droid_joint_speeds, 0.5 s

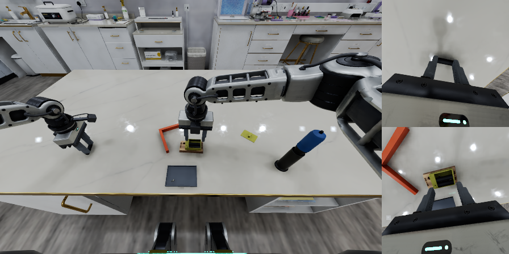R joints 90 16 -103 94 -91 77 -98, 422 -17 843, 1 0 -100, -7 -100 0, 53. L joints 95 70 -121 89 -88 63 -60, 419 436 786, 0 0 -100, -98 -21 0, 36. Torso joints 370. Base. Head 0 48. Camera 118 0 1241, 67 0 -74, 0 -100 0

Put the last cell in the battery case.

[0.00, 0.00, 0.00, 0.01, 0.00, 0.00, 0.00, 0.51, 0.01, 0.01, 0.01, 0.03, -0.01, 0.02, 0.02, 0.67, 0.000, 0.000, 0.000, 0.000, 0.00, 0.00]
